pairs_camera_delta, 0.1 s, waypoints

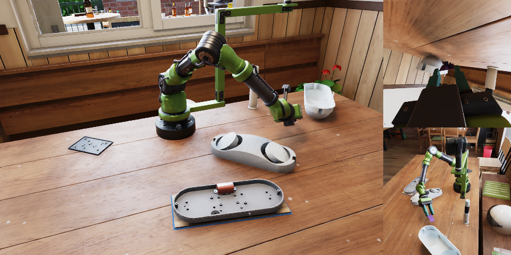R 407 -44 1051, 53 8 84, -84 17 51, 36. Camera 556, -5 -87 -49

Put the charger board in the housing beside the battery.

position x=-12 y=-34 z=-56 rotation rx=-13.0 ry=-4.0 rz=-4.7 grip=-2
